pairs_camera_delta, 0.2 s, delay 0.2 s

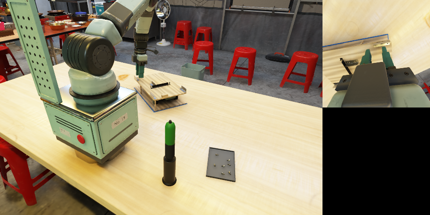R -123 -191 1246, -8 87 48, -42 -47 78, 34. Camera 579, -1 -86 -51

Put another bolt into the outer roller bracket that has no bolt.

position x=+8 y=-11 z=-8 rotation rx=+0.9 ry=+0.1 rz=+0.8
